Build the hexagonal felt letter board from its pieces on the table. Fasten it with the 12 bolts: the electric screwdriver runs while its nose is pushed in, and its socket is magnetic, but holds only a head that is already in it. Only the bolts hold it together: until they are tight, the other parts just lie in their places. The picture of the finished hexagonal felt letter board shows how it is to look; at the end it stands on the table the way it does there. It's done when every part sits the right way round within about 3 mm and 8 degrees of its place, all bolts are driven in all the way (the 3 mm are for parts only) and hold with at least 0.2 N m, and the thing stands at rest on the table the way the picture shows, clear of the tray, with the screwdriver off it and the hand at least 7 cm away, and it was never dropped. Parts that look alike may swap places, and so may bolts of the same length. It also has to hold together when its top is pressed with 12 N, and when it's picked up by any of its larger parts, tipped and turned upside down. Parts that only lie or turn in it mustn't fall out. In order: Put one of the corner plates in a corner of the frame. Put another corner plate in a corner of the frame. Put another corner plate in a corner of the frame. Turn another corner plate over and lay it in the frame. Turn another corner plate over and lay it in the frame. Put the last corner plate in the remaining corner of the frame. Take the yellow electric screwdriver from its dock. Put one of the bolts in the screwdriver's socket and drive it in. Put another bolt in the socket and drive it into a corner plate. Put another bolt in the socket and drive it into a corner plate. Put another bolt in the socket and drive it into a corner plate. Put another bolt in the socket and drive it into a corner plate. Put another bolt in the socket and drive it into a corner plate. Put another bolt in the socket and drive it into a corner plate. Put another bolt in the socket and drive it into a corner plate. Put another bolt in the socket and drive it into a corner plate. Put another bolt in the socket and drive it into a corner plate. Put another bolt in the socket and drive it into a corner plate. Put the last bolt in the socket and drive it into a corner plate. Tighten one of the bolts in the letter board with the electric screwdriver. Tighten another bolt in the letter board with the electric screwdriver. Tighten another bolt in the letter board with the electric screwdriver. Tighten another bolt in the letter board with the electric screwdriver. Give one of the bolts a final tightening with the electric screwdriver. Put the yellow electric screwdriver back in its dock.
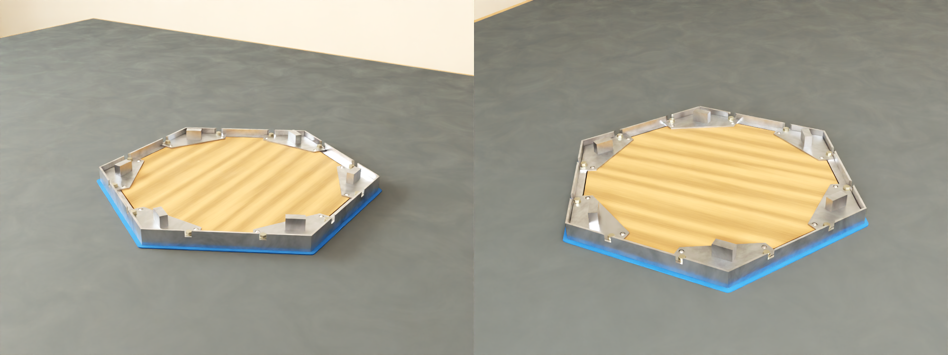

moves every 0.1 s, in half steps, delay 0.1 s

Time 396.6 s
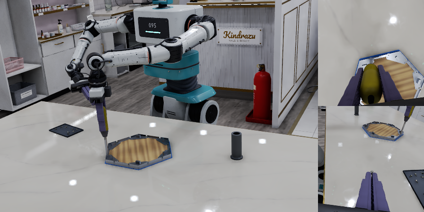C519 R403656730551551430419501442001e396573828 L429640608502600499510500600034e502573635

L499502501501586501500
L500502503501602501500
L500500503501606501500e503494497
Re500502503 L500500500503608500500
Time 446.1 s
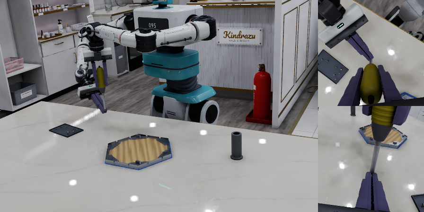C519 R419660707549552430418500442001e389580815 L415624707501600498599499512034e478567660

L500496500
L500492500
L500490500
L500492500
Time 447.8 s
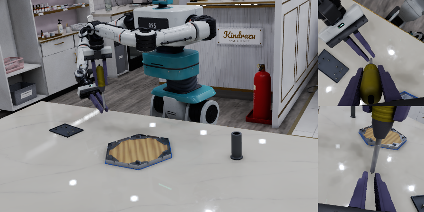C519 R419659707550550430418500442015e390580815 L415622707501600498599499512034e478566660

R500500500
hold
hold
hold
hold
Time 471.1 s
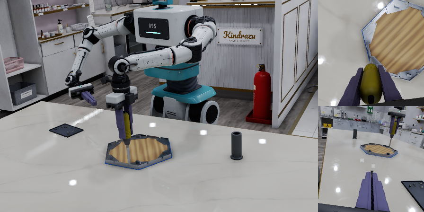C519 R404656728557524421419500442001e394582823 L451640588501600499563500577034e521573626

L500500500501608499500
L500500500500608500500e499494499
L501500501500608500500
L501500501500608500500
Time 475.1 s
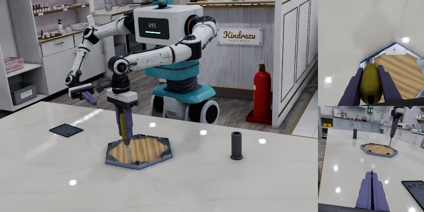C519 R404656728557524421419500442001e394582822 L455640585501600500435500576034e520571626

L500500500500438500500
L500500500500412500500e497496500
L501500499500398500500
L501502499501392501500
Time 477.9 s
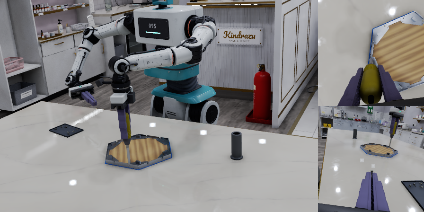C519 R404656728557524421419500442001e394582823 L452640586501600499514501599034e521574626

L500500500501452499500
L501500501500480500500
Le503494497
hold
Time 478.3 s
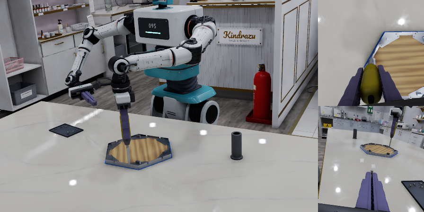C519 R404656728557524421419500442001e394582823 L453640585501600500484501599034e521574626

hold
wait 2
L500498500
L500496500
L500492500
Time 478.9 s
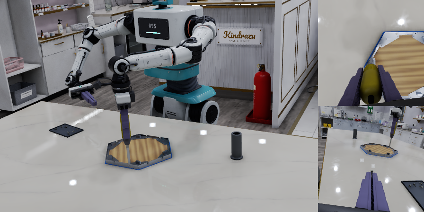C519 R404656728557524421419500442001e394582823 L453640585501600500485500599034e521574626

L501490501
L501488501
L500486500
L499490499
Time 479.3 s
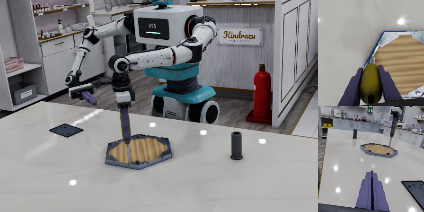C519 R404656728557524421419500442001e394582823 L453639585501600500485500599034e521573626

L499492499
L500492500
hold
hold
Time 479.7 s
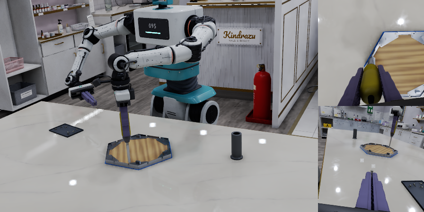C519 R404656728557524421419500442001e394582823 L453638585501600500485500599034e521572626

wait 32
L499496501
R504500496 L499488501500502500500
R507502490 L497476506500506500500
R512504484 L494464521500512500500
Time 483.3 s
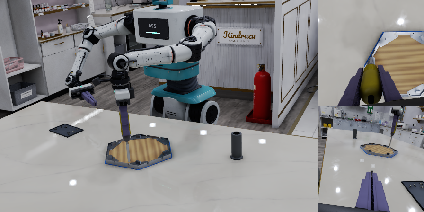C519 R404656727557524421419500442001e394582823 L453636585501600500486500599034e520572626

R516504479 L488460543500520500500
R522504474 L479466565500526500500
R523504469 L474476582501530499500
R525504466 L473484592501534499500e497494500
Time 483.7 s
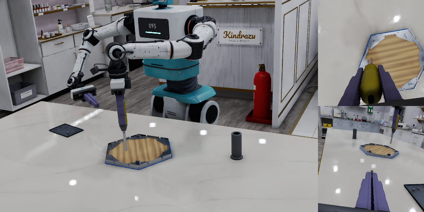C519 R408657722557524421419500442001e393584821 L449629596501600499502501600034e522570625

R527504465e495510485 L474486593503536500500
R528504463 L473486595503536500500
R527504462499500501500 L470486595501538501500
R525506466 L470490595500538500500
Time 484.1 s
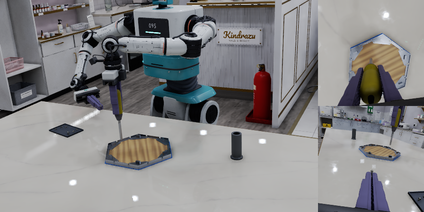C519 R414658714557524421419500442001e392586818 L442626618501600499529500596034e520568625

R520502469 L470486592501538499500
R519502474 L470484595501540499500
R515502481 L470486595500540500500
R511502485 L469486593501540501500
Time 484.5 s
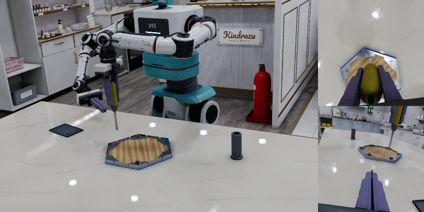C519 R418659708557523421419500442001e392590815 L435624640502600499556500583034e513569628

R508502488 L471484593503540500500
L471484593500540500500
L471484593500538500500
L471486593500538500500e449486535
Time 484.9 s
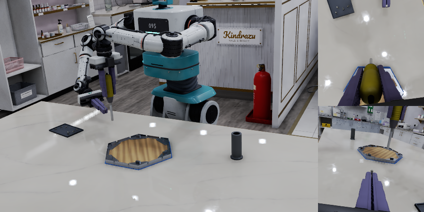C519 R420659705557523421419500442001e392591813 L428621661501600498579500562034e503568634

L473486592501538501500
L471486590501536501500
L471488590501534499500
L471488590500534500500
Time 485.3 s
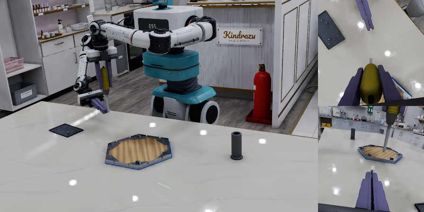C519 R420659706557523421419500442001e392591813 L422618683501600499593500537034e491566642

L471492585501530501500
L475500575501524501500
L480508560500520500500
L489512542500514500500
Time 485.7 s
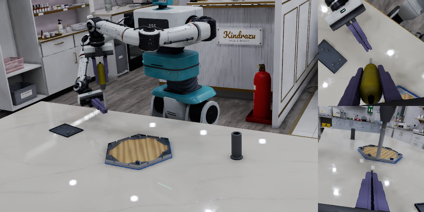C519 R420659706557523421419500442001e392591813 L417618701501600499599499517034e481565654

L495508523501506501500
L499502507501502501500
L501500501
hold
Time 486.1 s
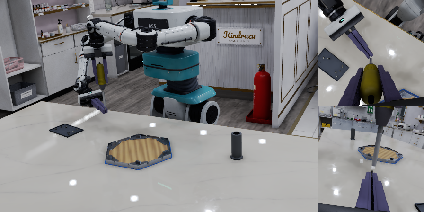C519 R420659706557523421419500442001e392591813 L416620706501600499599499512034e478566658

hold
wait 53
Le500492500
L497502503
L496506504
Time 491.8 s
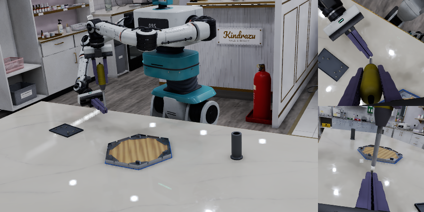C519 R420659706557523421419500442001e392591813 L416620706501600499599499512034e478565658

L499508507
R500498500 L500506506
L500508503
L500510503
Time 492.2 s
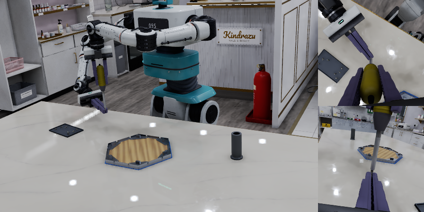C519 R420659706557523421419500442001e392591813 L416622707501600499599499512034e478566659

L500510500
L501510499
L501510499
L501508499
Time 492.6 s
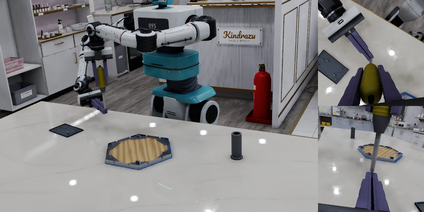C519 R420660706556524421419500442001e392590813 L416624707501600499599500512034e478567659

L501508499
hold
hold
L501504499
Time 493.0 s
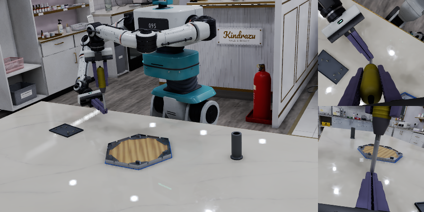C519 R420660706556524421419500442001e392590813 L416624707501600499599499512034e478567659

L500498500
L500494500
L500492500
L500492500
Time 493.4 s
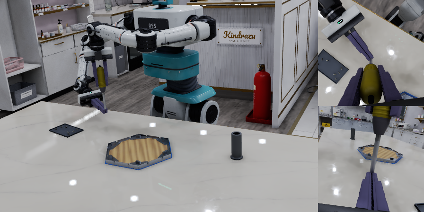C519 R420659706557524421419500442001e392590813 L416623707501600499599499512034e478567659

hold
hold
hold
hold
hold
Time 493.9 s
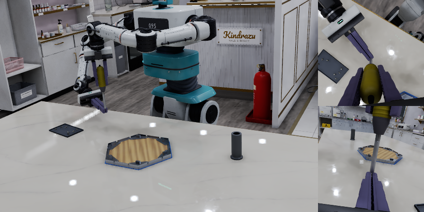C519 R420659706557523421419500442001e392590813 L416623707501600499599499512034e478567659

hold
hold
R500504500500500500514
R500504500500500500507
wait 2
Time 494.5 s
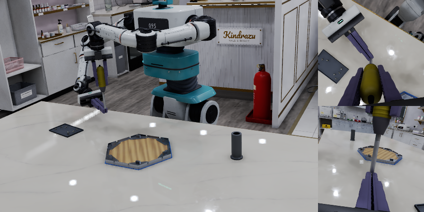C519 R420659705557522421419500442001e392591813 L416623707501600499599499512034e478567659

hold
L501498501
hold
hold
hold
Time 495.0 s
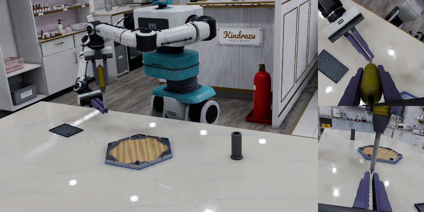C519 R420659706557523421419500442007e392591813 L416623707501600499599499512034e478567659

hold
hold
hold
hold
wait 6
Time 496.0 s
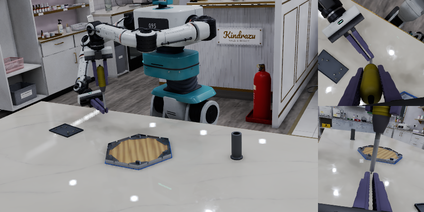C519 R420659706557523421419500442007e392591813 L416623707501600499599499512034e478567659

hold
hold
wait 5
R500500503 L500496500
R495500509 L500486500499498501500
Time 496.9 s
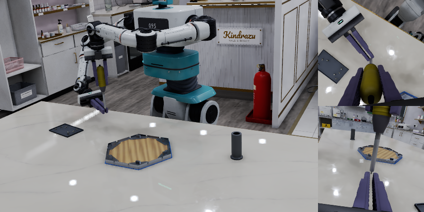C519 R420659706557523421419500442007e392591813 L416623707501600499599499512034e478567659

R489502517503500503500 L503478494499496501500
R480504531509500505500 L515474478500492500500
R470502535516498512500 L528476458501488499500
R466496523526498522500 L543488436500486500500
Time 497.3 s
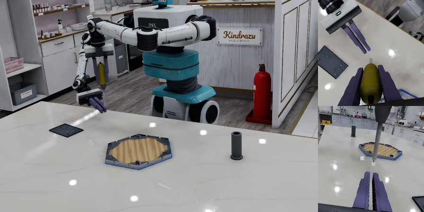C519 R416660711556528422419500442007e392588816 L418618704500600498599500517034e479565657

R462494503534498528500 L549502423500484500500e555504434
R457502479537498531500 L553508418501480499500
R452512461538496532500 L552508420500480497500
R451518455540496531500 L549512420499480499500
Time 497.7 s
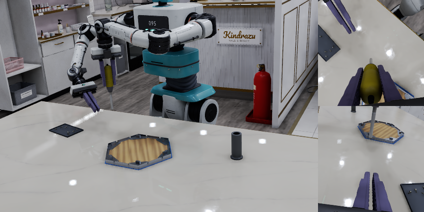C519 R407660710548558434420498440007e389576815 L428619686500600499596500530034e491566643

R450516457538498532500 L549508420499478499500
R453516460540498534500 L552508420501478499500
R453516460541498532500 L550506419500478500500e570502459
R450514463541498532500 L549508420499478499500
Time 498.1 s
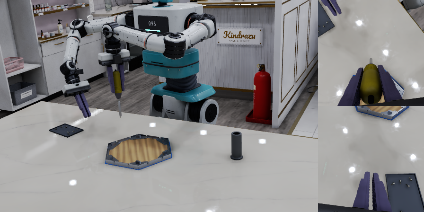C519 R396662701533584456423497437007e382567797 L439621668501600499590500545034e506569632

R449512464541498532500 L549508423499478499500
R449510461540496531500 L550504421500478500500
R453516462537496528500 L553506418500478500500
R462522468529498524500e528512401 L552506417500476500500
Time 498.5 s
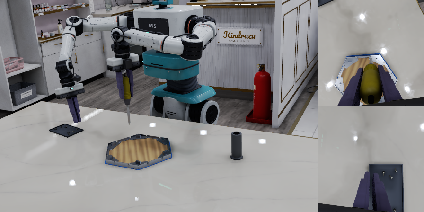C519 R385665693513598485425499434007e382560770 L450623650501600499581500559034e522570625

R474526478522498517500 L550506419499476499500e566496487
R483522489515498511500e516522455 L549506420500478497500
R491512495507500507500 L549506420500478500500
L550512421500478500500
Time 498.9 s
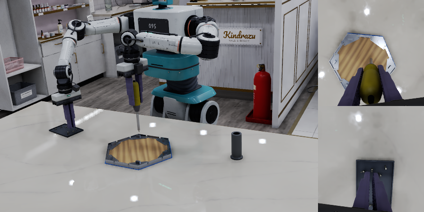C519 R379669689502600500426501433007e388563753 L461625631502600500569499572034e537570622

L549506420499480499500
R500500500 L551506424499480499500
L552510426499480499500
L551510424500480500500
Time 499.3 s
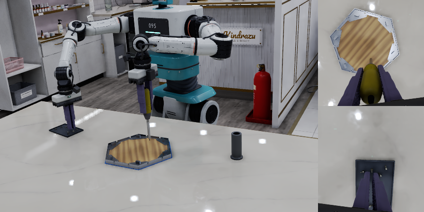C519 R379669689501600500425501433007e388564752 L472627613502600500557499582034e549570622

L545514427499482501500
L537524439497486500500
L526530456499490499500
L516528477500492500500
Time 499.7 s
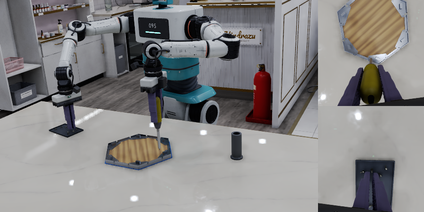C519 R379669689501600500425501433007e388564752 L481632598502600500546500589034e556572623

L508518491
L503506497
L500500500499500499500
L499498501
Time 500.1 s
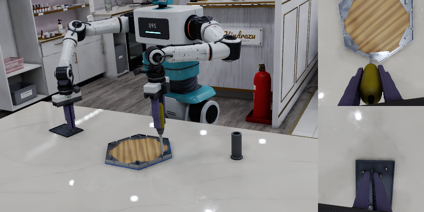C519 R379669689501600500425501433007e388564752 L483636595501600500544500590034e557573623

hold
hold
hold
hold
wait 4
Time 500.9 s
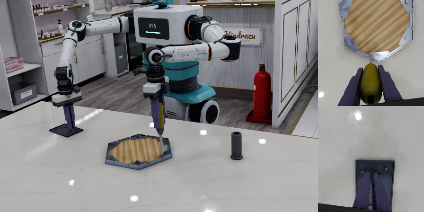C519 R379669689501600500425501433007e388564752 L483636596502600499544500590034e557573623

hold
hold
hold
hold
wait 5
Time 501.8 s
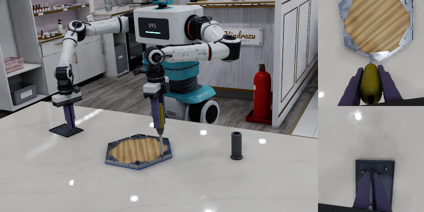C519 R379669689501600500425501433007e388564752 L483636596502600499544500590034e557573623

hold
hold
hold
hold
hold
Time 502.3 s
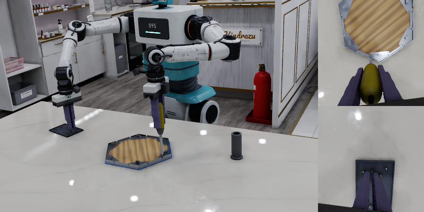C519 R379669689501600500425501433007e388564752 L483636596502600499544500590034e557573623

hold
hold
hold
hold
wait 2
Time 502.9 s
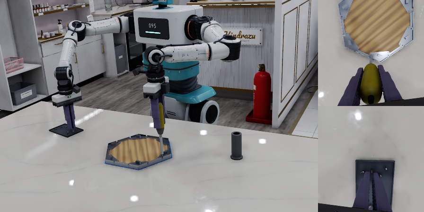C519 R379669689501600500425501433007e388564752 L483636596502600499544500590034e557573623

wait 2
R500502500 L499500501
R500506500501498501500 L494504503
R499512499 L492506506
R500516500 L494506503
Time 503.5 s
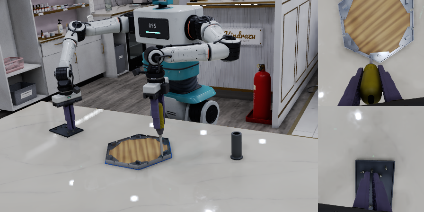C519 R379670689501600501426501433007e388565751 L482636596502600499544500590034e557573623

R500516500 L497504500
R500512500
R499508499
hold
